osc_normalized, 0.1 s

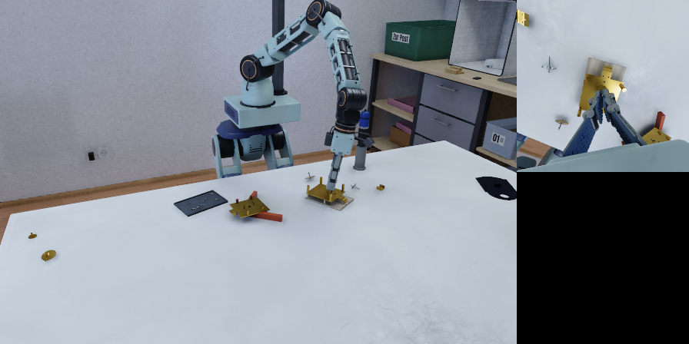R 563 55 59, -3 -15 -99, 87 -50 5, 3. Base. Camera 1587 -572 663, -85 31 -43, 35 94 -1

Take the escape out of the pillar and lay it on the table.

[-0.006, 0.003, 0.007, 0.000, 0.000, 0.000, 1.00, 0.000, 0.000, 0.000]
